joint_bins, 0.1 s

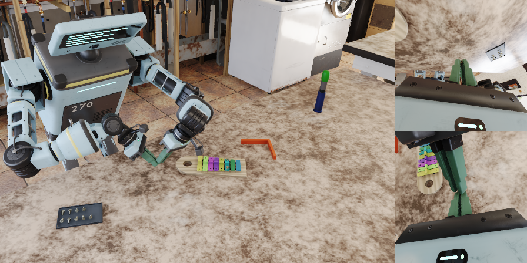R joints 100 24 -68 108 -125 69 28, 557 24 119, 43 52 -74, 77 -64 0, 4. L joints 109 13 -59 60 99 -104 63, 573 42 133, -37 -42 -83, 31 -90 32, 7. Torso joints 323. Base. Camera 1482 -535 915, -66 54 -53, 62 78 3

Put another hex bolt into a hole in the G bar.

128 128 128 128 128 128 128 44 128 128 128 128 128 128 128 0 128 128 128 128
